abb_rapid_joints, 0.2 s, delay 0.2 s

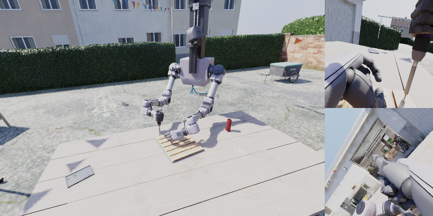R joints 32 0 76 90 -79 17, 574 -2 232, -46 89 4, 89 45 6, 0, tips 65 95 80, 21 35 64, 5 32 59, -11 29 55, -27 39 68. L joints 25 -6 74 56 -57 -16, 626 16 59, 2 -80 -60, -93 20 -30, 3, tips 15 -33 108, 22 -60 110, 5 -43 74, -11 -40 66, -27 -37 59. Torso joints 407. Base. Camera 1429 536 734, -76 -51 -41, -54 84 -5
T_ROB_R: MoveAbsJ [32.1,0.0,76.4,90.5,-79.4,16.7], vmax, fine, tool0;
T_ROB_R: g_MoveTo 0.0;
T_ROB_R: Set_thumb [65.2,95.4,79.8];
T_ROB_R: Set_index [21.0,34.6,63.7];
T_ROB_R: Set_middle [5.0,31.5,58.6];
T_ROB_R: Set_ring [-10.6,29.3,54.8];
T_ROB_R: Set_little [-27.1,38.7,67.9];
T_ROB_L: MoveAbsJ [25.0,-6.3,73.8,56.4,-57.1,-15.5], vmax, fine, tool0;
T_ROB_L: g_MoveTo 3.3;
T_ROB_L: Set_thumb [15.4,-33.1,108.0];
T_ROB_L: Set_index [22.0,-59.5,109.6];
T_ROB_L: Set_middle [5.0,-43.4,74.1];
T_ROB_L: Set_ring [-11.3,-40.0,65.8];
T_ROB_L: Set_little [-27.0,-37.3,59.1];
Set_torso [406.7];
Set_base [0.0,0.0,0.0];

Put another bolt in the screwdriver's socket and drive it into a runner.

T_ROB_R: MoveAbsJ [32.1,-0.1,76.1,90.5,-79.4,16.2], vmax, fine, tool0;
T_ROB_R: Set_thumb [64.4,95.8,79.9];
T_ROB_R: Set_index [21.0,37.1,61.0];
T_ROB_R: Set_middle [5.0,35.7,56.4];
T_ROB_R: Set_ring [-10.6,30.5,52.1];
T_ROB_R: Set_little [-27.3,39.8,67.2];
T_ROB_L: MoveAbsJ [25.0,-6.4,73.8,56.2,-57.1,-15.4], vmax, fine, tool0;
T_ROB_L: Set_thumb [15.5,-33.2,108.0];
T_ROB_L: Set_index [22.4,-59.5,109.6];
T_ROB_L: Set_middle [5.0,-44.0,73.6];
T_ROB_L: Set_ring [-11.5,-40.0,65.0];
T_ROB_L: Set_little [-27.3,-37.3,59.2];
Set_base [0.1,-0.1,0.0];
